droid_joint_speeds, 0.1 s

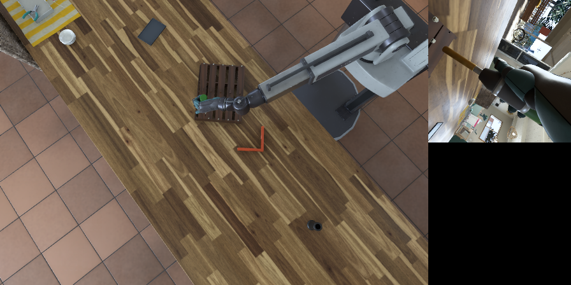R joints 13 78 178 -79 -38 2, 789 -325 190, 1 -96 -26, 99 4 -11, 0, tips 65 96 78, 21 43 87, 5 34 82, -11 34 77, -28 41 73. Torso joints 663. Base. Camera 1005 122 1434, -11 -17 -98, -79 61 -2

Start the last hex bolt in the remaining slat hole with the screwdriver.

[0.08, -0.04, -0.025, -0.04, 0.40, -0.03, 1.00, 0.000, 0.000, 0.000, 0.000, 0.000, 0.000, 0.000, 0.000, 0.000, 0.000, 0.000, 0.000, 0.000, 0.000, 0.000, 0.000, 0.000, 0.000, 0.00]
